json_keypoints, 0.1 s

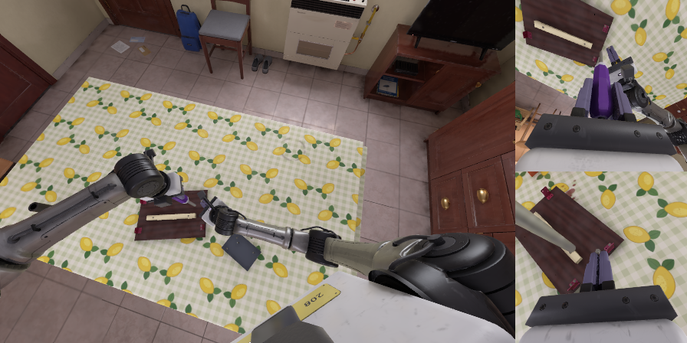R 444 91 109, 71 33 -62, 43 -90 1, 2. L 452 129 327, 2 -1 -100, -26 -97 1, 29. Base. Camera 209 -27 874, 32 -17 -93, -48 -88 0
{"right": {"points": [358.2, 51.4, 183.4, 439.1, 100.9, 109.1, 448.3, 81.4, 109.2]}, "left": {"points": [449.9, 130.8, 447.4, 445.6, 105.6, 327.7, 458.2, 152.6, 327.2]}, "base": [0.0, 0.0, 0.000]}

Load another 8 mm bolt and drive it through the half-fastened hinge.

{"right": {"points": [358.4, 51.4, 183.4, 439.6, 100.3, 109.1, 448.2, 82.1, 109.3]}, "left": {"points": [452.5, 126.9, 447.2, 452.7, 115.5, 327.4, 456.5, 135.2, 327.2]}, "base": [0.1, 0.1, 0.000]}
